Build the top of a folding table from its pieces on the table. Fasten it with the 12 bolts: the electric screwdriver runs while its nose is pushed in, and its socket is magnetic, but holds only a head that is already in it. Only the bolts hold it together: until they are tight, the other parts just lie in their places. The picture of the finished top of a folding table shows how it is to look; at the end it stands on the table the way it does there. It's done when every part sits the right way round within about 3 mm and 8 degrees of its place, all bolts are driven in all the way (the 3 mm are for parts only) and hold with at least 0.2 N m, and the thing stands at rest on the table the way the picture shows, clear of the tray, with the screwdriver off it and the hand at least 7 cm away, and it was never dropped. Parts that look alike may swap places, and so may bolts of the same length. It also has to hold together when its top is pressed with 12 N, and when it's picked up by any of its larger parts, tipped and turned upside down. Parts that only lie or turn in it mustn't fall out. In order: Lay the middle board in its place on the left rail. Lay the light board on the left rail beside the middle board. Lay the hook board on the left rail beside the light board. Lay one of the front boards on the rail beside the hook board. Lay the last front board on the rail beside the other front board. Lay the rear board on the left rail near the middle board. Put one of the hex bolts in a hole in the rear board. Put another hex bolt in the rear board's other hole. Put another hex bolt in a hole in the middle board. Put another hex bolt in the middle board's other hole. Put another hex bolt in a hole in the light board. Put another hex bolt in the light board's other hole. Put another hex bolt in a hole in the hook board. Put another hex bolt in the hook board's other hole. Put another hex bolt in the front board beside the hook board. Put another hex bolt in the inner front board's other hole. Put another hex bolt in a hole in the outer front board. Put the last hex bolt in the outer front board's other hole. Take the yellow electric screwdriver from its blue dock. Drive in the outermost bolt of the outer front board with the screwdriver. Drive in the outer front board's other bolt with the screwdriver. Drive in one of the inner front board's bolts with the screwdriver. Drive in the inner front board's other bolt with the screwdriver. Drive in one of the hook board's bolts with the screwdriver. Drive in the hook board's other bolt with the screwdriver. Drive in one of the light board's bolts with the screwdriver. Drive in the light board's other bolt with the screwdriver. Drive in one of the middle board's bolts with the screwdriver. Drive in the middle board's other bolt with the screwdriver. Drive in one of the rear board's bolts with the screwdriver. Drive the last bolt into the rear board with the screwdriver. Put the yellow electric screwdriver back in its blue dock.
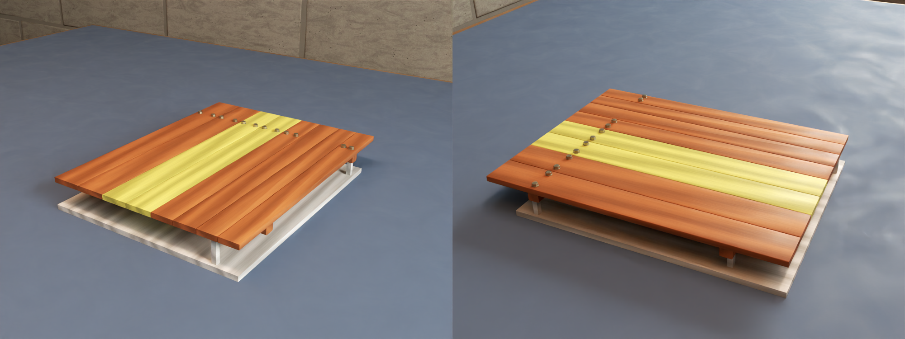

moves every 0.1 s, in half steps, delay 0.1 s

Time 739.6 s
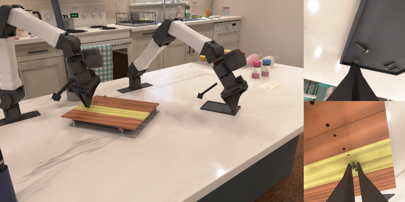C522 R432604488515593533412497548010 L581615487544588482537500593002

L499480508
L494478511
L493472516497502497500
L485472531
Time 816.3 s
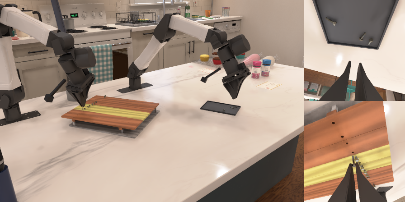C522 R430600482519590538413497549006 L582608498531592474555505583012

L532524507503486497500
L521514503500492497500
hold
L506508500
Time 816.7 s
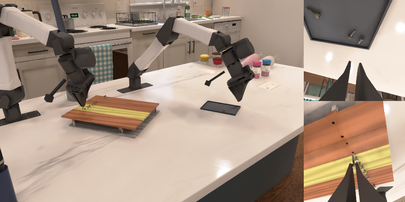C522 R430600482519590538413497549006 L588611499535591478549502587012

hold
hold
hold
hold
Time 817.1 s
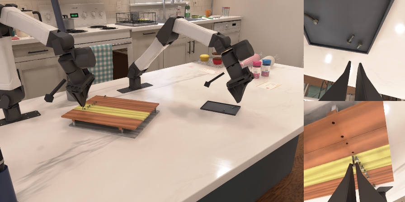C522 R430600482519590538413497549006 L588610498536590477549503587012

hold
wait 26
L498516507504496502500
R502498499500500497500 L502516506
R501498502503500495500 L505516506501494502500
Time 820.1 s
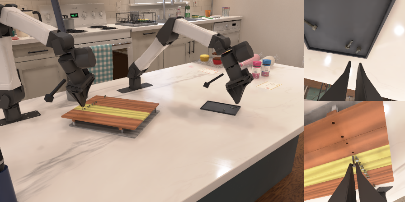C522 R430600482519590538413497549006 L588611499536591478548502588012

R500504503 L501516502500494500500
R497508500503500497500 L501518504500492500500
R499510498 L502514506501492502500
R499508498502500499500 L504510502
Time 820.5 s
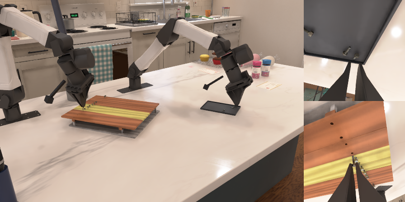C522 R430601482520589540413498549006 L588613500536591480545502589012

L504506502502496499500
R500502500501500502500 L501508504
R505502503 L501514507501498502500
R507502505500500500500 L497516503503500503500
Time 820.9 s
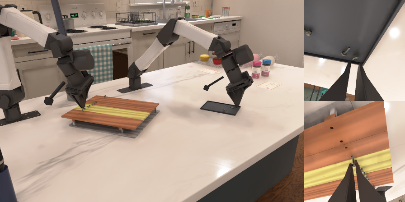C522 R429601482520589540413498549006 L588614500537591481543502590012

R503500503500500497500 L494518500
R497498503 L493524501503500503500
R492498499 L491528502504500505500
R494498500 L492528499
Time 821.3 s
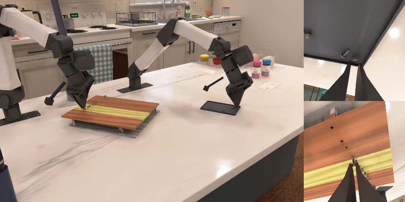C522 R429602482521589540413498549006 L588614499536591481544502590012

R497500497501500502500 L492528499
R500502497
R503500500500500500500 L489530499
R503498503500500497500
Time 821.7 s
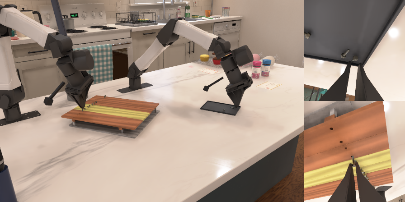C522 R429601482520589540413498549006 L588614499537591481544501590012

R502498499506500495500
R500500497513502491500
R502500499516502488500
R500500500518502487500
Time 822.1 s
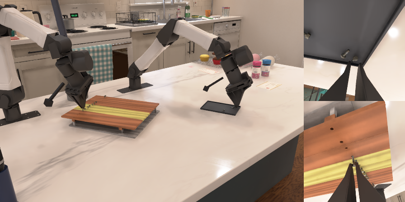C522 R429602482523587544413498549006 L588614499537591481544501590012

R500498500518500487500
R500498500518500487500
R500504500
R498510501506500498500
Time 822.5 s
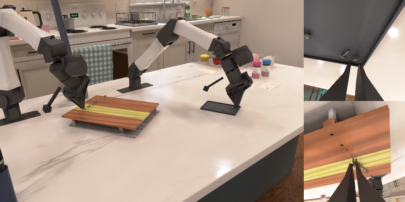C522 R430602482530579554413499549006 L588614499537591481544501590012

R498508501
hold
hold
hold
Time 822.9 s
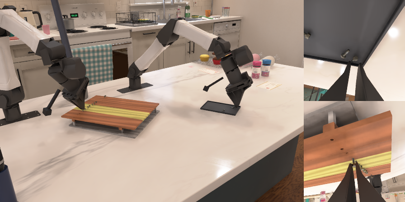C522 R430603482531577556413499549006 L588614499537591481544501590012

hold
hold
hold
hold
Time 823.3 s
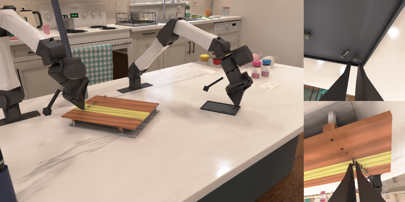C522 R430603482531577556413499549006 L588614499537591481544501590012

hold
hold
hold
hold
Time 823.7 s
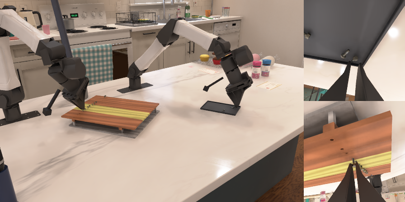C522 R430603482531577556413499549006 L588614499537591481544501590012

hold
hold
hold
hold
R498502501 L492520499
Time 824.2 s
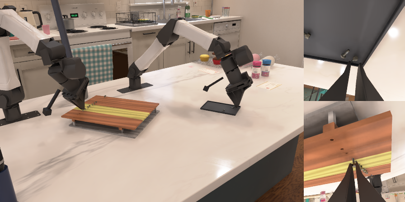C522 R430603482531577556413499549006 L588614499537591481544501590012

R500500500500500500500 L497506503500498503500
R500498500500500500515 L500494503498498501500
R500498500500500500504 L500488500498498501500
L500486500
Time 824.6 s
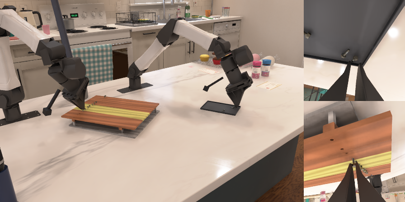C522 R430602482530577556413499549011 L588614500537591481543501590012

L504486499
L503492500
L502502499
L499514498
